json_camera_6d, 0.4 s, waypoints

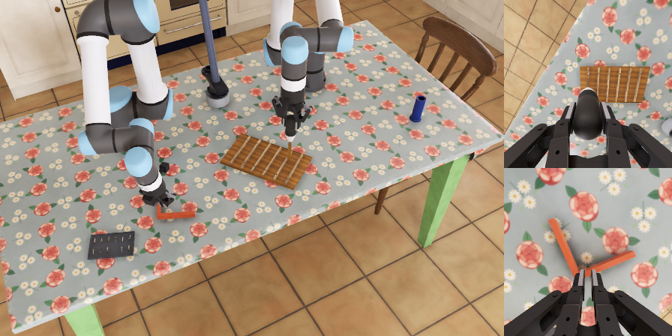R -301 114 1684, 11 49 87, 95 22 -24, 9. L 128 -153 1634, 2 69 72, -89 -31 32, 36. Camera 2151, -1 -68 -73
{"right": {"position": [-0.301, 0.114, 1.684], "rotation": [0.306, -0.845, 0.438, 0.946, 0.218, -0.240], "gripper": 0.009}, "left": {"position": [0.128, -0.153, 1.634], "rotation": [-0.449, 0.652, -0.611, -0.893, -0.314, 0.321], "gripper": 0.036}}

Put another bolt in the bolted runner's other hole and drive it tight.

{"right": {"position": [-0.420, 0.179, 1.633], "rotation": [-0.115, -0.755, 0.645, 0.993, -0.094, 0.067], "gripper": 0.009}, "left": {"position": [0.128, -0.153, 1.633], "rotation": [-0.449, 0.652, -0.611, -0.893, -0.314, 0.322], "gripper": 0.026}}
